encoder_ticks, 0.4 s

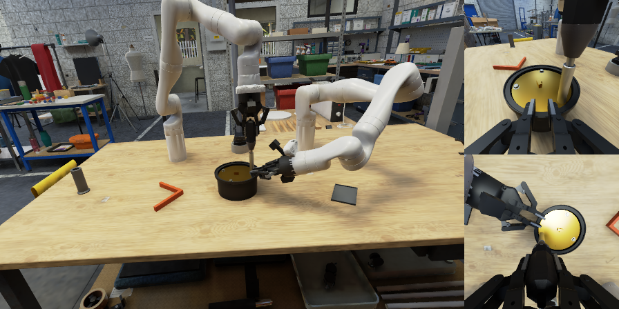R joints 43 28 -7 82 4 70 -50, 392 31 240, 0 0 -100, 0 -100 0, 34. L joints -26 79 -57 87 -7 59 115, 445 48 99, -46 -81 -37, -87 49 0, 20. Camera 1205 -26 501, -92 -2 -40, 1 100 -7
2536,2367,1969,2986,2088,2842,1476,34,1753,2947,1399,3038,1966,2721,3356,20

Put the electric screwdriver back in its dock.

2537,2361,1970,2970,2087,2864,1476,24,1753,2948,1403,3039,1969,2716,3357,20
